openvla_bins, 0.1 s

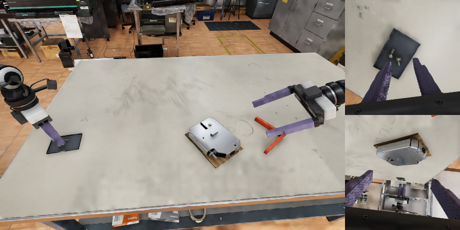R 303 8 561, -85 36 39, -4 70 -71, 128. L -421 84 610, 4 70 71, 77 44 -47, 46. Base. Camera 1309, 0 -71 -70

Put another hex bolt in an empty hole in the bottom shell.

128 128 128 128 128 128 254 124 131 131 127 126 129 92 128 128 128
